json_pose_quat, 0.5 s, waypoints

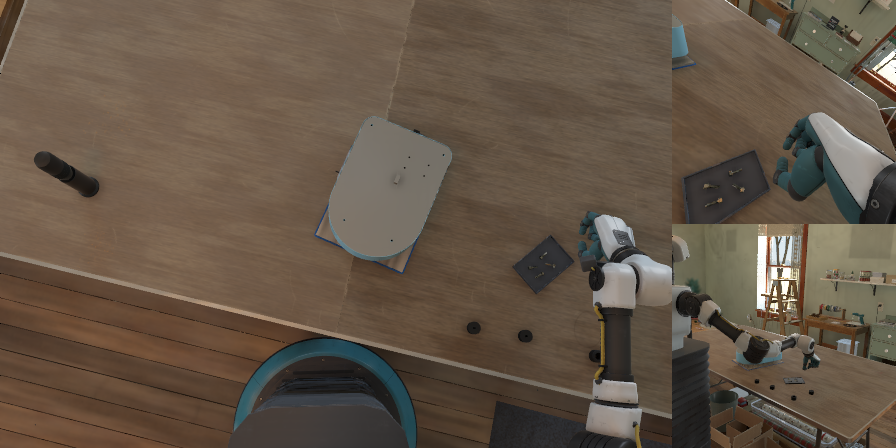R 472 -562 68, 3 17 -98, 98 -20 0, 4, tips 17 33 107, 18 61 108, 6 43 74, -10 40 66, -21 39 60. Base. Camera 287 -38 1259, 19 -1 -98, -3 -100 0
{"arm": {"position": [0.472, -0.562, 0.068], "rotation": [0.058, -0.772, -0.629, -0.068], "gripper": 0.004, "thumb": [0.017, 0.033, 0.107], "index": [0.018, 0.061, 0.108], "middle": [0.006, 0.043, 0.074], "ring": [-0.010, 0.040, 0.066], "little": [-0.021, 0.039, 0.060]}, "base": [0.000, 0.000, 0.000]}

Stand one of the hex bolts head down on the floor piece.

{"arm": {"position": [0.471, -0.560, 0.070], "thumb": [0.017, 0.033, 0.106], "index": [0.017, 0.061, 0.108], "ring": [-0.010, 0.041, 0.067]}, "base": [-0.039, 0.048, 0.002]}
